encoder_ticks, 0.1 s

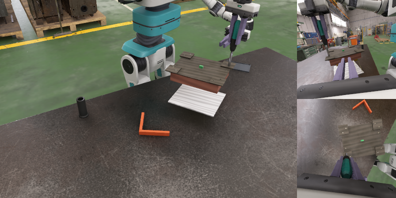R joints 107 6 -101 53 -74 96 139, 568 -73 323, 0 -7 -100, -100 6 0, 27. L joints 26 42 -35 90 -51 65 -85, 448 70 220, -1 -99 -14, -100 1 0, 13. Torso joints 405. Base. Camera 1045 -1125 802, -56 58 -59, 72 69 0
3267,2121,901,2655,1209,3143,3629,27,2349,2521,1652,3069,1463,2792,1083,13,405,0,0,2048

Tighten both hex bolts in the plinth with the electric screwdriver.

3266,2121,902,2653,1211,3144,3628,0,2349,2521,1652,3069,1463,2792,1083,13,405,0,0,2048
